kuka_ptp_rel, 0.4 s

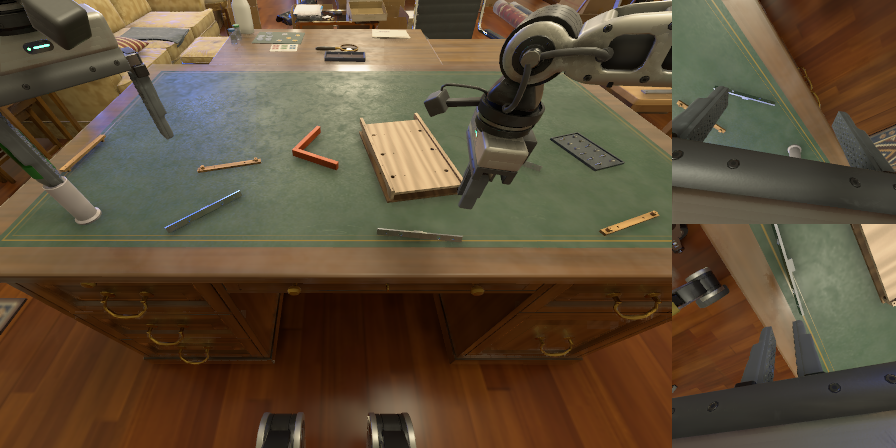R joints 111 46 -114 105 -78 78 -23, 438 -208 143, -1 0 -100, 97 -22 -1, 20. L joints 129 58 -111 110 -67 95 -85, 388 257 266, 0 -1 -100, -71 71 0, 110. Torso joints 345. Base. Head 0 50. Camera 117 0 453, 64 0 -77, 0 -100 0

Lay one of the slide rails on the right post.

R: PTP_REL {A1 -8.11, A2 -4.41, A3 -1.47, A4 -4.38, A5 -5.39, A6 -6.71, A7 -3.75}
L: PTP_REL {A1 -0.02, A2 0.05, A3 -0.02, A4 0.01, A5 -0.03, A6 -0.02, A7 -0.04}
